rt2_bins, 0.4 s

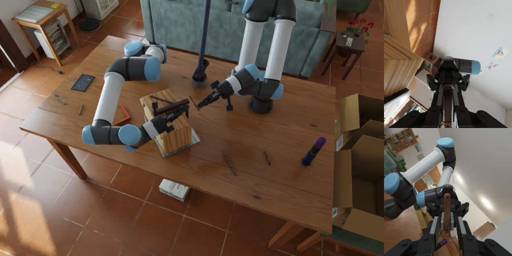R 519 95 328, -74 62 26, 49 24 83, 26. L 475 162 333, 74 -62 -26, 50 25 83, 11. Camera 1204 375 1169, -57 -20 -80, -34 94 0

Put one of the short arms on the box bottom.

0 117 136 131 128 128 128 177 128 128 128 128 128 128 255
